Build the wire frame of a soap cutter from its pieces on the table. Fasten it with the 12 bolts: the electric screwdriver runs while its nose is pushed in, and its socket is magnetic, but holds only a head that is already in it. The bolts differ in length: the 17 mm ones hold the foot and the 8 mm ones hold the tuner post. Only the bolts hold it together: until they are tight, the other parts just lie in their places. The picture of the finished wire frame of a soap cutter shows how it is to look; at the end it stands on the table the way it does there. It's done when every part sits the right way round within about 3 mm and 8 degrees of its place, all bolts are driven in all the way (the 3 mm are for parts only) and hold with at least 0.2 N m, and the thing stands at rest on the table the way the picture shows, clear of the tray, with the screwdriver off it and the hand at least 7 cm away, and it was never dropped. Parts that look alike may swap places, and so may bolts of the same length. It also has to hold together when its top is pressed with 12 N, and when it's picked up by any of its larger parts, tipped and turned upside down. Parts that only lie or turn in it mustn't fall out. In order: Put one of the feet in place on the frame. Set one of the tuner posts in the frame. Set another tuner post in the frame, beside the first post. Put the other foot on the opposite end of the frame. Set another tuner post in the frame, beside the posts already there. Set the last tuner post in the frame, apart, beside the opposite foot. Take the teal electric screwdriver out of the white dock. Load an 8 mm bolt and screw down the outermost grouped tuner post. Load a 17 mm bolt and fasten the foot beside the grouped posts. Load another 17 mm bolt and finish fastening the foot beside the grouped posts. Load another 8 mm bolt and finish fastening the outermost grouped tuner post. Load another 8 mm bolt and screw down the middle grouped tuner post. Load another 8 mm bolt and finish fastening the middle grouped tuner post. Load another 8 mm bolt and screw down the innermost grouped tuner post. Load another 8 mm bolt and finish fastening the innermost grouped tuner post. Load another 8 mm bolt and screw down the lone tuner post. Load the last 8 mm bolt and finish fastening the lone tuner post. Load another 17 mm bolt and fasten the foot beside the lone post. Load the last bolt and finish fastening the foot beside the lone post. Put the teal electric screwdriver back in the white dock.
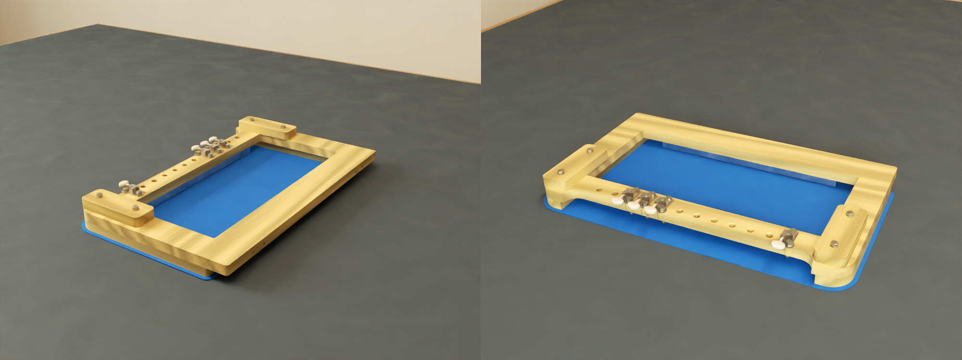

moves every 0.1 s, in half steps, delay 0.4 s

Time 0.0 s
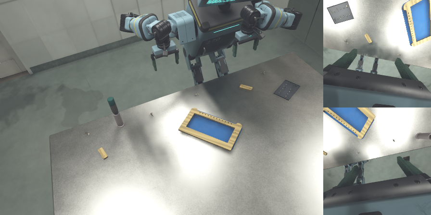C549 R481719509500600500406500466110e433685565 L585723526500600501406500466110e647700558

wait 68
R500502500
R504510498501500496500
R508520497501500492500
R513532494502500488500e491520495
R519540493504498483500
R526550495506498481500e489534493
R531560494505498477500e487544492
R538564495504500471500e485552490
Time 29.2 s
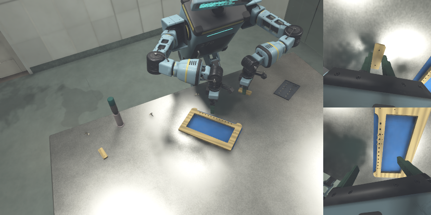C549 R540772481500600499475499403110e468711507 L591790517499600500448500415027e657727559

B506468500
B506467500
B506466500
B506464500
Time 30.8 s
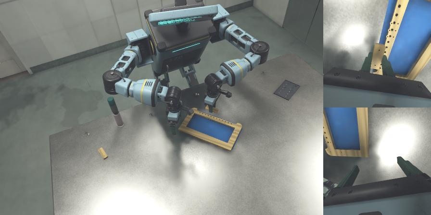C549 R487772451500600499475499403110e416711477 L538790487499600500448500415027e605727529

B507461500
B507462500
B506462500
B506463500
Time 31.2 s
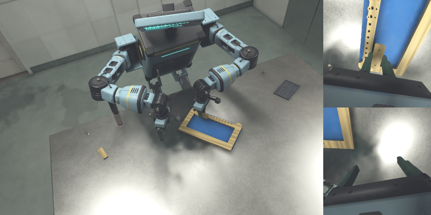C549 R469773441500600499474499403110e397711466 L520790477499600500448500415027e585727518

B506465500
B506466500
B506467500
B506469500
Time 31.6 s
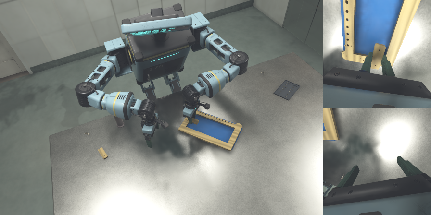C549 R455773433500600499475499403110e382711458 L506790468499600500448500415027e571727510

B505470500
B504472500
B504474500
B504476500
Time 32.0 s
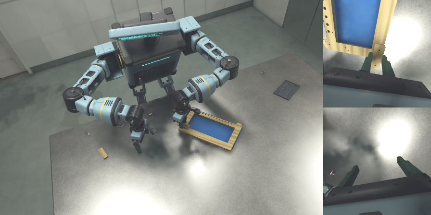C549 R444773426500600499475499403110e373711452 L495790462499600500448500415027e561727504

B504478500
B504480500
B503482500
B503484500
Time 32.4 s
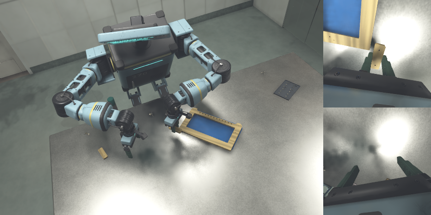C549 R433772421500600499474499403110e362711446 L484790456499600500448500415027e551727498

B502487500
B502489500
B502492500
B501494500
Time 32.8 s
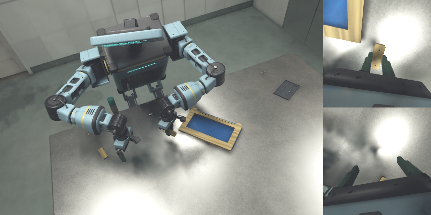C549 R426773416500600499475499403110e354711442 L477790452499600500448500415027e543727493

B500496500
hold
hold
hold
